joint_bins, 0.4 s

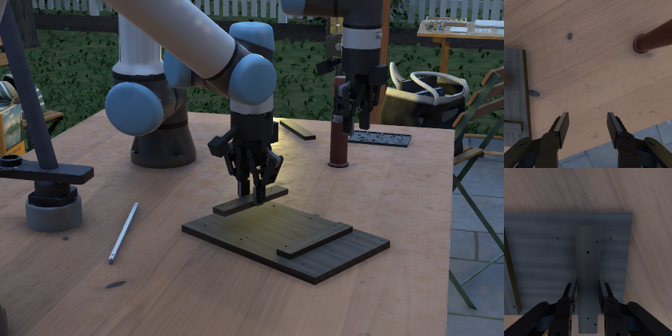R joints 46 22 108 129 90 166, 355 75 831, 0 0 -100, -87 50 0, 29. L joints -2 2 118 119 90 -27, 514 300 911, -1 0 -100, 42 91 -1, 55. Camera 687 -1263 1324, -23 92 -31, 97 24 0

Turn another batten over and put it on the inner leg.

129 128 128 129 128 129 45 128 127 130 130 128 127 165
